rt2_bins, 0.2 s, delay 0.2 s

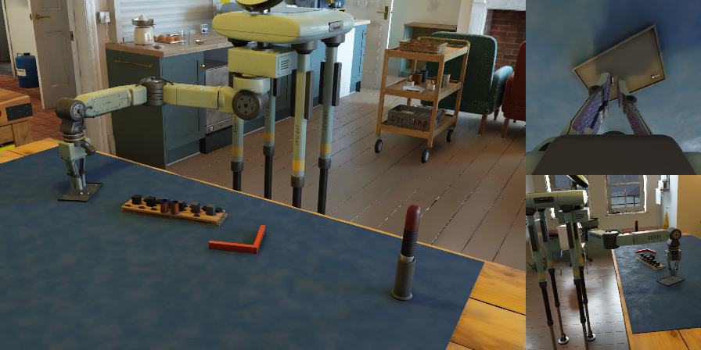R 718 -343 43, -1 0 -100, -100 -3 1, 11. Base. Camera 1727 980 707, -79 -49 -37, -53 85 2

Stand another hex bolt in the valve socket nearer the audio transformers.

0 128 128 127 128 128 128 231 128 128 128
